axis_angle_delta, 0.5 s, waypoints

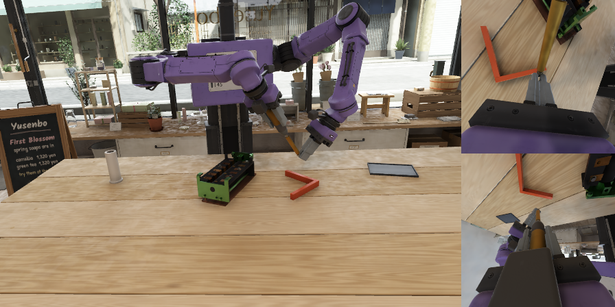R 495 77 219, -25 52 -81, -64 -72 -26, 30. L 449 179 80, -9 -58 -81, -97 -14 21, 4. Base. Camera 1412 -186 475, -93 12 -35, 14 99 -6

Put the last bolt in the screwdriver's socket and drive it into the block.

right position: -0.1 0.1 -0.3; rotation: -0.56 -0.71 0.43 0.4; gripper: 0.0
left position: -0.1 0.0 -0.1; rotation: 0.83 0.43 0.35 0.1; gripper: 0.0
base: 0.0 0.0 -0.1
